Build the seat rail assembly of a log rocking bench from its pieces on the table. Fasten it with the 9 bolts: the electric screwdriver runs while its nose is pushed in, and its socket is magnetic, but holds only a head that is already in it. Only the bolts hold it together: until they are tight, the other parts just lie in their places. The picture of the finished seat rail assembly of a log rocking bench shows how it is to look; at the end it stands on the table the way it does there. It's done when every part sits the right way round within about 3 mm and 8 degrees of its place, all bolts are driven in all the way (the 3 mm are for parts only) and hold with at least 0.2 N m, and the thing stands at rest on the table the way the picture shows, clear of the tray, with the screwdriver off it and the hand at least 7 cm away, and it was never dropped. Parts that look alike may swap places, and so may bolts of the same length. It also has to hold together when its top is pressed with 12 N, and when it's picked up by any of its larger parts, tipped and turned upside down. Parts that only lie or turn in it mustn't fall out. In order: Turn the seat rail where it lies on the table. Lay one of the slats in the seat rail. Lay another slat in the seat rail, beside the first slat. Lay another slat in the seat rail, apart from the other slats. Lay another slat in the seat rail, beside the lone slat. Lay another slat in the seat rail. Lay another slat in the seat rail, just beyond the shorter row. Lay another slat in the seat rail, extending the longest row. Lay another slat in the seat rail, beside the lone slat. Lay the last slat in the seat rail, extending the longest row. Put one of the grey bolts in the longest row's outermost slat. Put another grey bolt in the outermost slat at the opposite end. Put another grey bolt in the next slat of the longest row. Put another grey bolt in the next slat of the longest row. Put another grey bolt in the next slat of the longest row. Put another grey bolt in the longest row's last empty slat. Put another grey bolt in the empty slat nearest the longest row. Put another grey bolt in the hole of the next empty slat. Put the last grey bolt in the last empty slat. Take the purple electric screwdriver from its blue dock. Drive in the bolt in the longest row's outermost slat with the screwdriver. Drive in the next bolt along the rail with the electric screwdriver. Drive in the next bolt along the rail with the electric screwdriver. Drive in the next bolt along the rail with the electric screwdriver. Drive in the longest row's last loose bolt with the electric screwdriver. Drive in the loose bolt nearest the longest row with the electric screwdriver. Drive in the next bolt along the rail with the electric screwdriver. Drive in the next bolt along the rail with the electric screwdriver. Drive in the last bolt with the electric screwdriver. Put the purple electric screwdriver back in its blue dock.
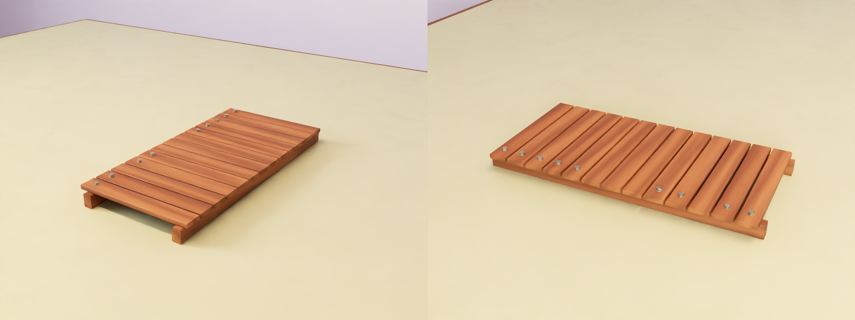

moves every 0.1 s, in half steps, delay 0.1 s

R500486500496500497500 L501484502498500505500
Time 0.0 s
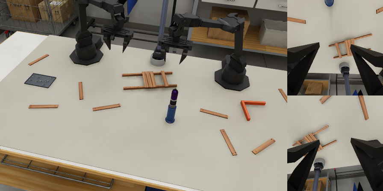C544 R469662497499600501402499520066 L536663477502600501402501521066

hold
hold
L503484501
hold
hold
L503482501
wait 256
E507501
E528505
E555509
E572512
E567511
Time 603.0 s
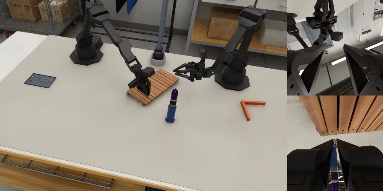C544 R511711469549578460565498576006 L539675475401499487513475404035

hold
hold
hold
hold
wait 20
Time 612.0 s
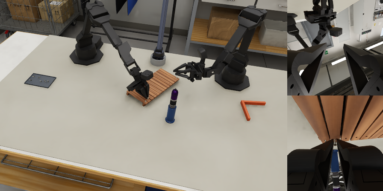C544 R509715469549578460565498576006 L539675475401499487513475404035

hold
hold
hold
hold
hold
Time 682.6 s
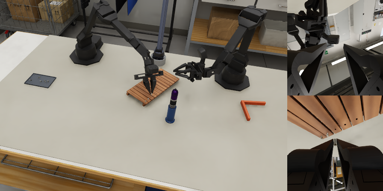C544 R515711473521580444594500535006 L539675475401499487513475404035

hold
R504496504
hold
hold
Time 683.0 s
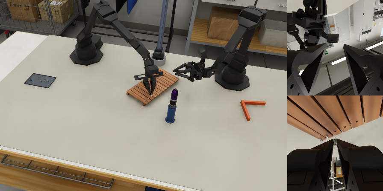C544 R515712474521580444594500535006 L539675475401499487513475404035

hold
hold
hold
hold
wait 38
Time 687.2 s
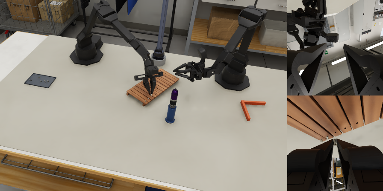C544 R514713474521580444594500535006 L539675475401499487513475404035

R506488499
R504490500
hold
R504492502
R504494504
R507498505
R507500505
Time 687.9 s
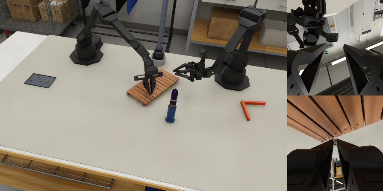C544 R514713474521580444594500535006 L539675475401499487513475404035

R506502503500498498500
R504504504
R504506502
R504506500
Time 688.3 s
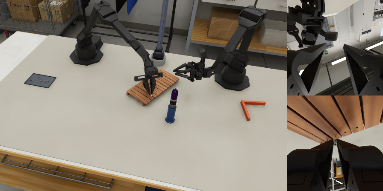C544 R514715475521580444594500535006 L539675475401499487513475404035

R504504500
hold
hold
hold
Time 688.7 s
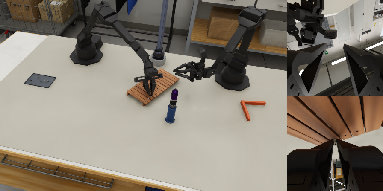C544 R514717475522580444594499535006 L539675475401499487513475404035

hold
hold
hold
hold
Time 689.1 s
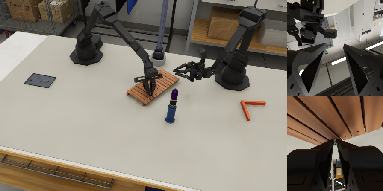C544 R514717475522580444594500535006 L539675475401499487513475404035

hold
hold
hold
hold
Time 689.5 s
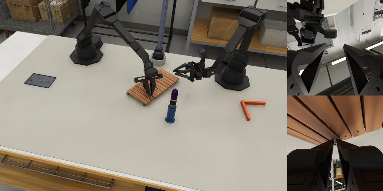C544 R514717475522580444593500535006 L539675475401499487513475404035

hold
hold
hold
hold
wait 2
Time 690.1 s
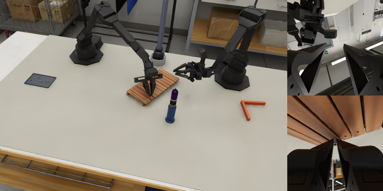C544 R514717475522580444593500536006 L539675475401499487513475404035

hold
hold
hold
hold
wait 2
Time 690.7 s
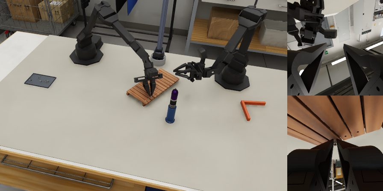C544 R514717475522580444593500536006 L539675475401499487513475404035

hold
hold
hold
hold
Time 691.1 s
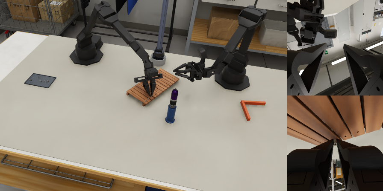C544 R514717475522580444593500536006 L539675475401499487513475404035

hold
hold
hold
hold
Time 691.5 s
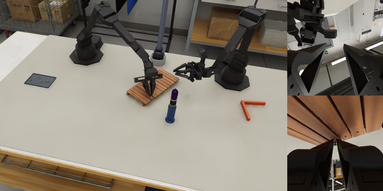C544 R514717475522580444593500536006 L539675475401499487513475404035

hold
hold
hold
hold
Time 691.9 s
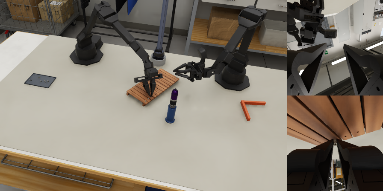C544 R514717475522580444593500536006 L539675475401499487513475404035

hold
hold
hold
hold
